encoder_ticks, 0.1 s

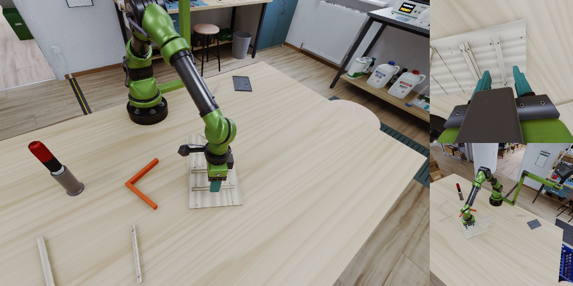R joints 6 38 10 92 -24 60 -68, 469 15 55, 0 0 -100, 86 -50 0, 50. Camera 703 -203 584, -50 44 -74, 59 80 8
2112,2477,2166,3090,1772,2733,1273,50

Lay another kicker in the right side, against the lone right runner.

2131,2472,2149,3068,1779,2761,1288,50
